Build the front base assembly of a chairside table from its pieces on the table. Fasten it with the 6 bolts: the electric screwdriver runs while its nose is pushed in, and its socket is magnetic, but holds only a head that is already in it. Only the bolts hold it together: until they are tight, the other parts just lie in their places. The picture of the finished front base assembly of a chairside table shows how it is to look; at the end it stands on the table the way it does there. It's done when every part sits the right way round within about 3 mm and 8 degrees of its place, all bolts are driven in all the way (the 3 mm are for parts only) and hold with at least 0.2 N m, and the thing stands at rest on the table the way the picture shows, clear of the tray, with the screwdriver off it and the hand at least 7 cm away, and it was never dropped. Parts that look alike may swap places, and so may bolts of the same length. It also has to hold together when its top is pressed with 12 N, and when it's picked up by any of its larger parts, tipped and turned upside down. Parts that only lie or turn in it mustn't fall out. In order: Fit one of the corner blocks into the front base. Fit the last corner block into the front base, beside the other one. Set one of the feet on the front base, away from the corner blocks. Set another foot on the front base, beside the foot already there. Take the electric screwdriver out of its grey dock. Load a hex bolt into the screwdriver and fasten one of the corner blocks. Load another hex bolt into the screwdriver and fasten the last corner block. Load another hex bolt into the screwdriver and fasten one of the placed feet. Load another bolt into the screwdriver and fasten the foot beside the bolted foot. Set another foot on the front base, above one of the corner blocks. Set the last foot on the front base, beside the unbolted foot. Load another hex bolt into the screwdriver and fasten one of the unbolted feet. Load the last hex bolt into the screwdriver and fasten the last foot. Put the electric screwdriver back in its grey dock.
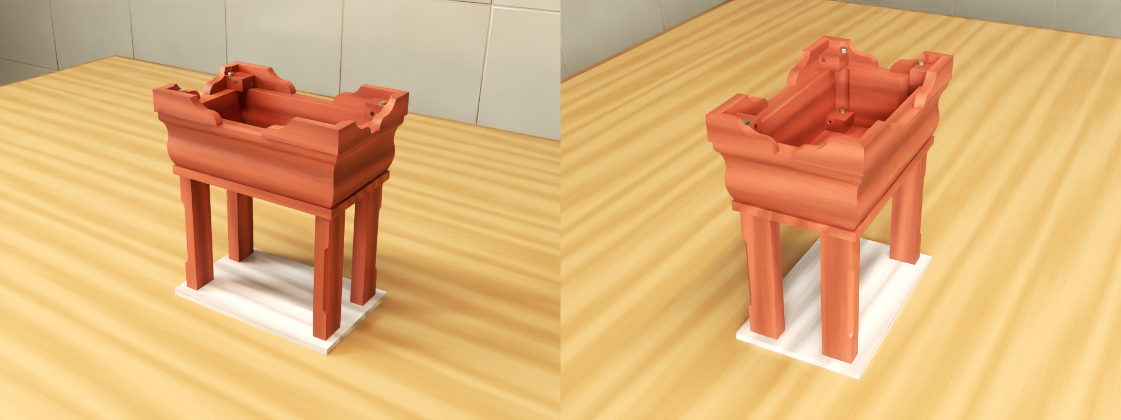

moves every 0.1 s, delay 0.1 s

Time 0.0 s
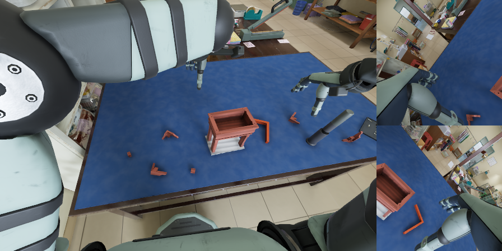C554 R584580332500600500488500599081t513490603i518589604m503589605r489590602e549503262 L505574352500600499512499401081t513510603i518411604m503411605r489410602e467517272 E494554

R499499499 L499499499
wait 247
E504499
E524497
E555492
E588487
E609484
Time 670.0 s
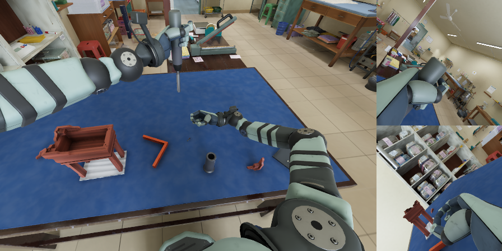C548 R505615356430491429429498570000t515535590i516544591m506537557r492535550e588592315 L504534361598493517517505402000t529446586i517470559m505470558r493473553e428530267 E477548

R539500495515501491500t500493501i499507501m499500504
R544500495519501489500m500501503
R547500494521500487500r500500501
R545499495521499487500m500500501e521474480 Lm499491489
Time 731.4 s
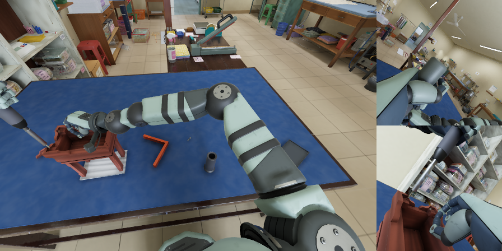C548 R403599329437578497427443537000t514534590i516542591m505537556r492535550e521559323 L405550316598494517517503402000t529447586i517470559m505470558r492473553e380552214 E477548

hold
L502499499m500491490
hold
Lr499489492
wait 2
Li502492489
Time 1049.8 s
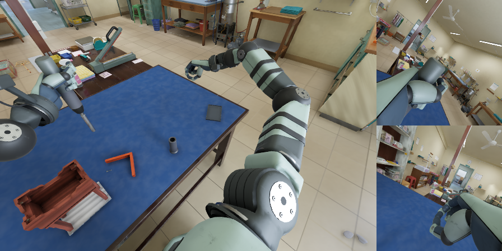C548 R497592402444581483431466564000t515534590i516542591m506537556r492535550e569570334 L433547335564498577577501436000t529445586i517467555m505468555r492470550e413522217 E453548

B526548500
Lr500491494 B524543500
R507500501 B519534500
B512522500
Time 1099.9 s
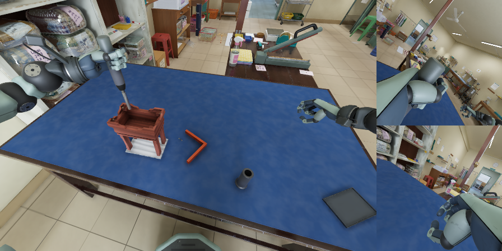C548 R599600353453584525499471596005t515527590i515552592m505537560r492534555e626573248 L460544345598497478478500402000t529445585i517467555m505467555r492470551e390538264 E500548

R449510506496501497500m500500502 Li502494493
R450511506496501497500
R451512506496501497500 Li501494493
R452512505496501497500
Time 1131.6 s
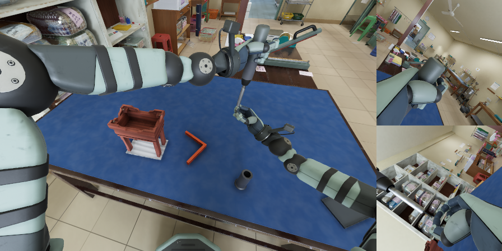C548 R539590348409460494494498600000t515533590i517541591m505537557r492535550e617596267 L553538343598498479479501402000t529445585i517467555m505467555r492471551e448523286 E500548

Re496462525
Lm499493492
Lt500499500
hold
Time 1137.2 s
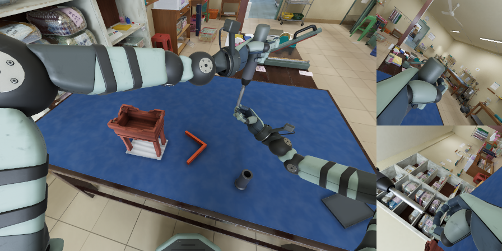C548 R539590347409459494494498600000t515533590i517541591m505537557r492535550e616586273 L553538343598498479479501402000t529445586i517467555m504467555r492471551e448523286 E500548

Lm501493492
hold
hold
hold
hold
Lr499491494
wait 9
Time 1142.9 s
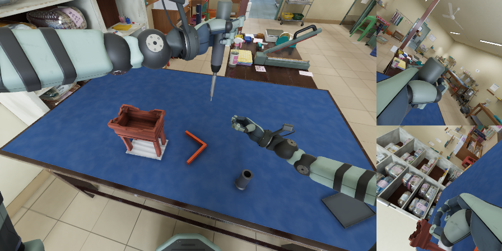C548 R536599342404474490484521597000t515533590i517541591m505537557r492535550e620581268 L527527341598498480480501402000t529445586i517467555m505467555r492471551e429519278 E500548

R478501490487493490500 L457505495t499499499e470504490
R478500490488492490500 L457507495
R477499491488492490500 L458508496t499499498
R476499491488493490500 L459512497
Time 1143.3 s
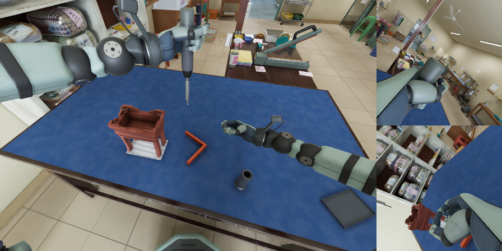C548 R527601338403486483478542588000t515533590i517541591m505537557r492535550e620576269 L509530340598498480480501402000t529445586i517467555m505467555r492471551e415521272 E500548

R476500492488493489500 L460514497
R476500492487493489500e489487518 L463515496r499491493
R476501491487493490500 L468516496
R476502491488493490500 L473518496
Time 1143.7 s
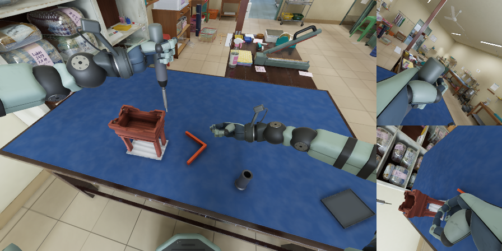C548 R516602334403497474478561576000t515533590i517541591m505537557r492535550e616570274 L492538338598497480480501402000t529445585i517467555m505467555r492471551e403527267 E500548

R475500492488493490500 L477519496
R474500492488493490500 L480518497t500499500
R474501492488493490500 L484516498
R474501492487493490500 L489514498
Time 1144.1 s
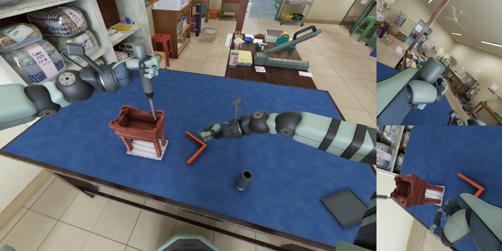C548 R505603330407506463481577560000t515533590i517541591m505537557r492535550e608563284 L482546337598497479479501402000t529445585i517467555m505467555r492471551e396532265 E500548

R474501492487493490500 L494513498
R473502492488493490500 L497510498
R472501492488493491500 L499508498
R471501493488493491500 L500505498i500494493
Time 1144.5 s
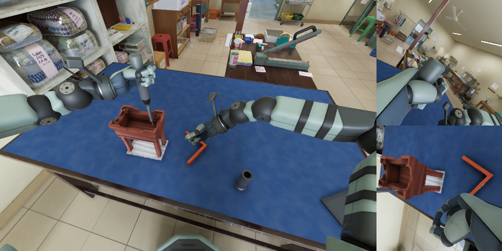C548 R494604327413511452488590542000t515533590i517541591m505537557r492535550e595556294 L480552337598497479479501402000t529445586i517467555m505467555r492471551e393535265 E500548

R469502493488493490500
R469503494488493491500
R469505495489494492500 Lm499493492
R473507497492495494500 Lr500491494
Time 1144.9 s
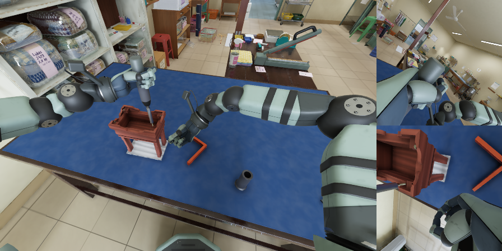C548 R480606324421513441498597524000t515533590i517541591m505537557r492535550e577553302 L480553337598497479479501402000t529445586i517467555m505467555r492471551e393536266 E500548

R480508499496497497500 Li501494493
R489506499499499499500
R497503499 L502499498
Lm501493492
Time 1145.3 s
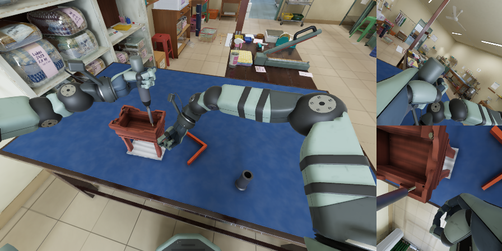C548 R473609323424513437502598518000t515533590i517541591m505537557r492535550e564554305 L480553337598497479479501402000t529445586i517467555m504467555r492471551e394536265 E500548

hold
hold
hold
Li501494493
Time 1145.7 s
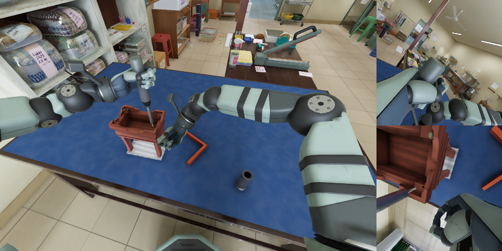C548 R472609323424513437502598518000t515533590i517541591m505537557r492535550e564554306 L480553337598497479479501402000t529445586i517467555m505467555r492471551e393536265 E500548

Lr499491494
hold
hold
hold
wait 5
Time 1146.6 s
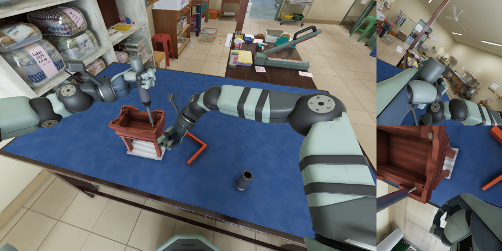C548 R472609323424513437502598519000t515533590i517541591m505537557r492535550e564554306 L480553337598497479479501402000t529445586i517467555m505467555r492471551e393536265 E500548

Lr499491493
hold
hold
hold
Lt499498499
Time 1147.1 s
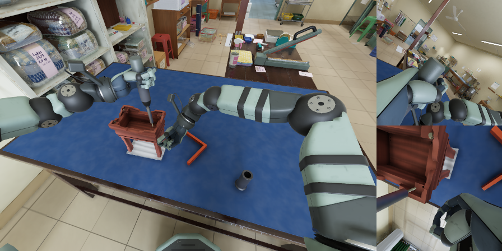C548 R472609323424513437502598519000t515533590i517541591m505537557r492535550e564554306 L480553337598497479479501402000t529445586i517467555m505467555r492471551e393536265 E500548

Lm499493492
hold
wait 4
Lt500499499m501493492r499491494
hold
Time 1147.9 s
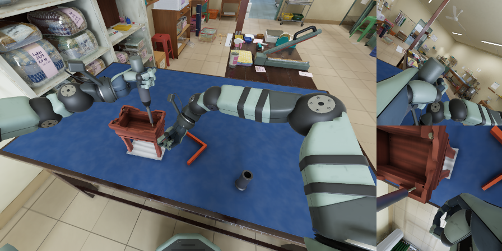C548 R472609323424513437502598519000t515533590i517541591m505537557r492535550e564554306 L480553337598497479479501402000t529445586i517467555m504467555r492471551e393536265 E500548

hold
hold
hold
hold
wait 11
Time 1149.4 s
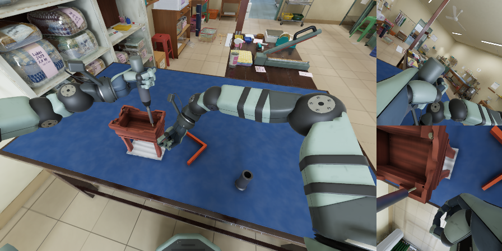C548 R472609323424513437502598519000t515533590i517541591m505537557r492535550e564554306 L480553337598497479479501402000t529445585i517467555m505467555r492471551e393536265 E500548

Lt499500499
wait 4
Lt500499500m499493492
hold
hold
hold
Lr500491493
Lt500499500m501493492
hold
L502499498
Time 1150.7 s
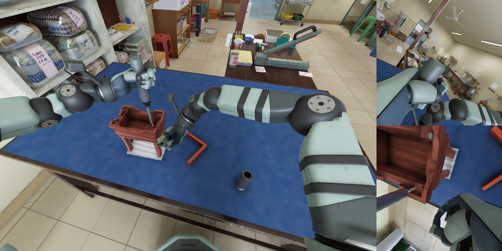C548 R472609323424513437502598519000t515533590i517541591m505537557r492535550e564554306 L480553337598497479479501402000t529445585i517467555m504467555r492471551e393536265 E500548

L504501498i501494493
L504503498r499491494
L503504498
L502504498
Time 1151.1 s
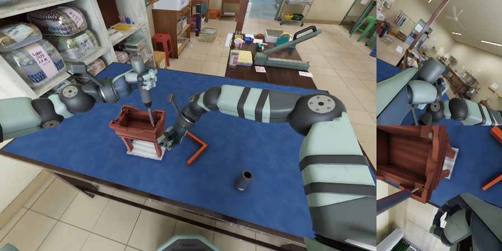C548 R472609323424513437502598519000t515533590i517541591m505537557r492535550e564554306 L480554337598497479479501402000t529445586i517467555m505467555r492471551e394536266 E500548

L502503498
L501501498
L501500498
Lt499498499
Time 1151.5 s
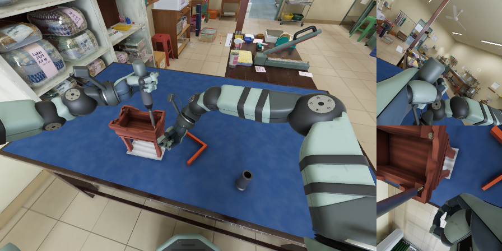C548 R472609323424513437502598519000t515533590i517541591m505537557r492535550e564554306 L481556337598497479479501402000t529445586i517467555m505467555r492471551e394537267 E500548

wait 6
Lm499493492
hold
hold
hold
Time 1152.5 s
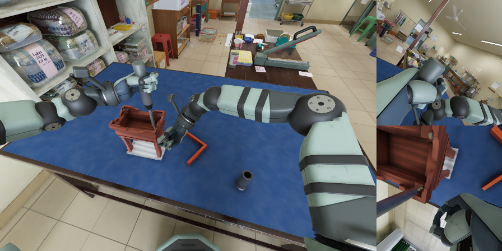C548 R472609323424513437502598519000t515533590i517541591m505537557r492535550e564554306 L481556336598497479479501402000t529445586i517467555m504467555r492471551e394537267 E500548

hold
Lm500493492
Lt499499498
Lm501493492
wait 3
Lt500499500
hold
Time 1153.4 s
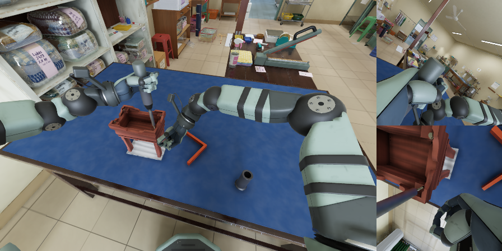C548 R472609323424513437502598519000t515533590i517541591m505537557r492535550e564554306 L481556336598497479479501402000t529445584i517467555m505467555r492471551e394537267 E500548

hold
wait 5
Lt500499500
L501500498
hold
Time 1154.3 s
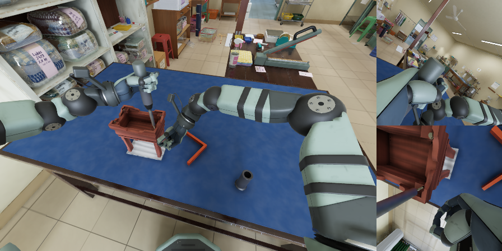C548 R472609323424513437502598519000t515533590i517541591m505537557r492535550e564554306 L481556336598497479479501402000t529445586i517467555m505467555r492471551e394537267 E500548

hold
L502499499m499493492
L502500499t499499499
hold
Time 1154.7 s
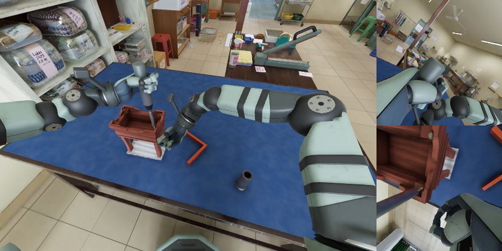C548 R472609323424513437502598519000t515533590i517541591m505537557r492535550e564554306 L481556337598497479479501402000t529445586i517467555m504467555r492471551e394537267 E500548

L501500498r499491494
hold
L501500498i500494493
Lm501493492
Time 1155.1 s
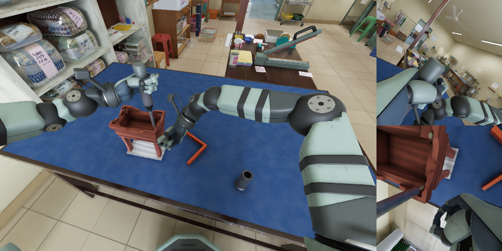C548 R472609323424513437502598519000t515533590i517541591m505537557r492535550e564554306 L481557336598497479479501402000t529445586i517467555m504467555r492471551e394537267 E500548

L501499499
hold
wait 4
Li501494493
hold
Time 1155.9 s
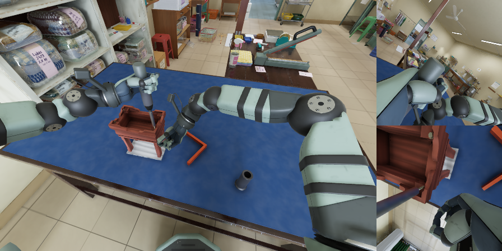C548 R472609323424513437502598519000t515533590i517541591m505537557r492535550e564554306 L481557336598498479479501402000t529445586i517467555m505467555r492471551e394537267 E500548

hold
hold
Lr499491493
hold
Li501494493
Lm500493492
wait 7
Lt500499499m499493492
hold
hold
hold
Lr500491494
Lm501493492
hold
L501498498
L501497498
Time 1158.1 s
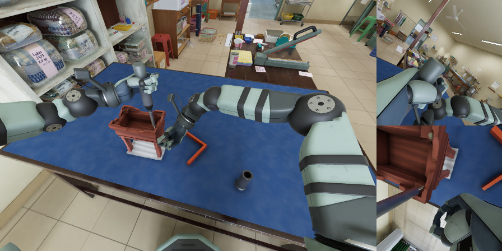C548 R472609323424513437502598519000t515533590i517541591m505537557r492535550e564554306 L481557336598498479479501402000t529445585i517467555m505467555r492471551e394537267 E500548

Li501494493
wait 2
L501499499
L501500499
hold
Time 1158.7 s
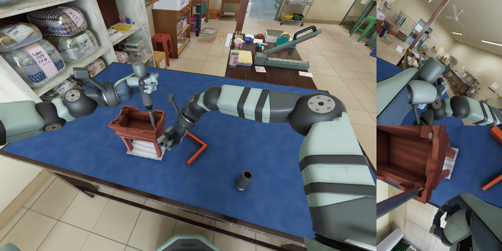C548 R472609323424513437502598519000t515533590i517541591m505537557r492535550e564554306 L481556336598497479479501402000t529445585i517467555m505467555r492471551e394537267 E500548

hold
L502500498t499499500r499491493
hold
L501500498
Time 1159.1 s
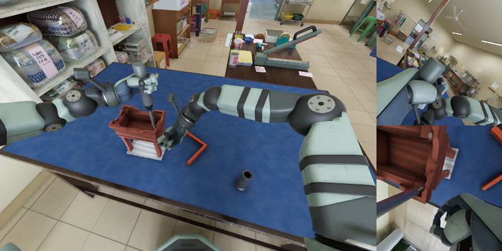C548 R472609323424513437502598519000t515533590i517541591m505537557r492535550e564554306 L481557336598497479479501402000t529445585i517467555m505467555r492471551e394537267 E500548

hold
L501500499r499491494
L501500499m499493492
L501500498
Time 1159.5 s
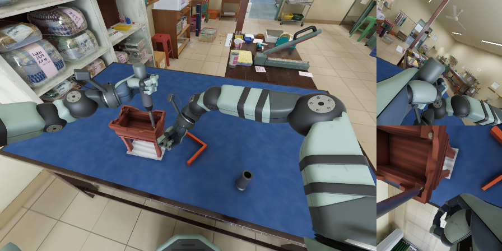C548 R472609323424513437502598519000t515533590i517541591m505537557r492535550e564554306 L481557336598497479479501402000t529445586i517467555m505467555r492471551e394537267 E500548

L501501498
L501501498
L502501499t500499499
L502501499
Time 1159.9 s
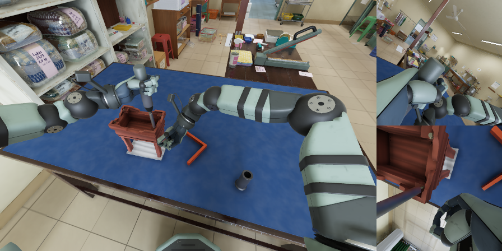C548 R472609323424513437502598519000t515533590i517541591m505537557r492535550e564554306 L481558336598497479479501402000t529445586i517467555m504467555r492471551e393538267 E500548

L501501498m501493492
L501501498
hold
L501500499
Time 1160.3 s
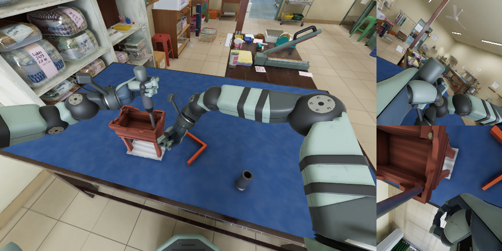C548 R472609323424513437502598519000t515533590i517541591m505537557r492535550e564554306 L481559336598497479479501402000t529445586i517467555m505467555r492471551e393538268 E500548

hold
hold
hold
hold
Lt499499499
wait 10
Lm499493492
Li500494493
hold
hold
hold
Lm501493492
Lt500499500i501494493
hold
hold
hold
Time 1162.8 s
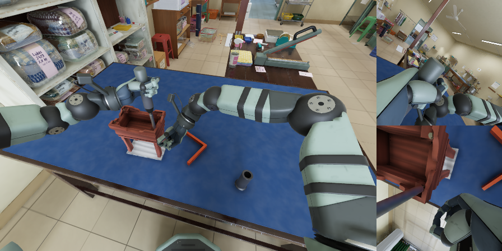C548 R472609323424513437502598519000t515533590i517541591m505537557r492535550e564554306 L481559336598497479479501402000t529445585i517467555m505467555r492471551e393538268 E500548

hold
Li501494493
Lt500498499
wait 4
Lt499499498
hold
hold
L501501498
L501504498
L501506499
L502506499t500499500i501494493
L501505500
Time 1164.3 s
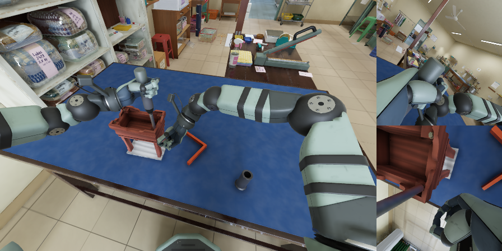C548 R472609324424513437502598519000t515533590i517541591m505537557r492535550e564554306 L481560336598498479479502402000t529445585i517467555m505467555r492471551e393539269 E500548

L501505500
Lm499494492
hold
L500505500
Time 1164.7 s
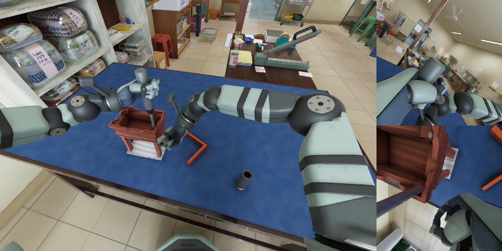C548 R472609324424513437502598519000t515533590i517541591m505537557r492535550e564554306 L481561336598498479479502402000t529445585i517467555m505467555r492471551e393539269 E500548

hold
hold
L500505500
hold
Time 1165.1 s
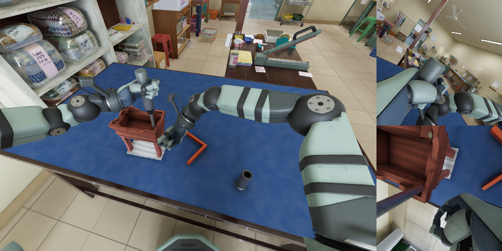C548 R472609324424513437502598519000t515533590i517541591m505537557r492535550e564554306 L481561336598499479479502402000t529445585i517467555m504467555r492471551e393539269 E500548

hold
L500505500m500493492
hold
hold
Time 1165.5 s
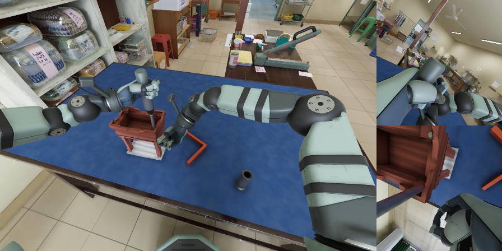C548 R472609324424513437502598519000t515533590i517541591m505537557r492535550e564554306 L481561336598499479479502402000t529445585i517467555m504467555r492471551e393539269 E500548

hold
hold
Lm501493492
Lt499500500
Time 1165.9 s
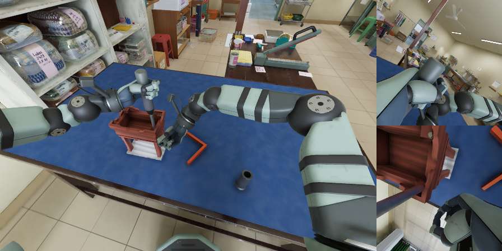C548 R472609324424513437502598519000t515533590i517541591m505537557r492535550e564554306 L481561336598499479479502402000t529445585i517467555m504467555r492471551e393539269 E500548

hold
L500506500
L500507500
L500507500
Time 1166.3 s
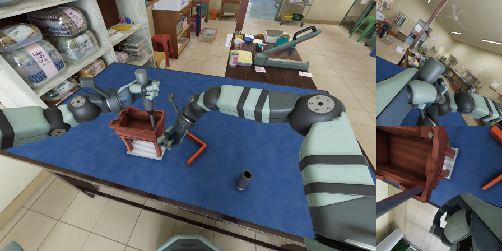C548 R472609324424513437502598519000t515533590i517541591m505537557r492535550e564554306 L481562336598499479479502402000t529445586i517467555m505467555r492471551e393539269 E500548

L500508500t500499500m499493492
L500509500i500494493
hold
L500509501
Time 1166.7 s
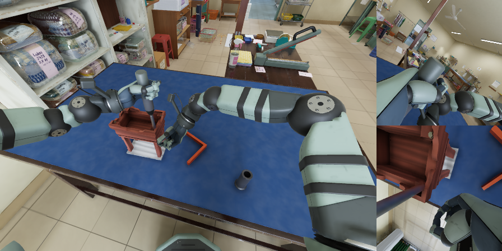C548 R472609324424513437502598519000t515533590i517541591m505537557r492535550e563554306 L481562336598499479479503402000t529446586i517467555m505467555r492471551e393539270 E500548

Lt499499499
L499509501
L499509501
hold
